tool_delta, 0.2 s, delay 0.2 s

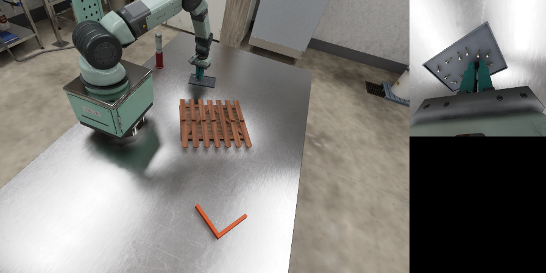R 61 753 1106, 0 100 0, -89 0 45, 10. Camera 773, 9 75 65, 99 -12 0

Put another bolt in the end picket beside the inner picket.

R499500504500500500501
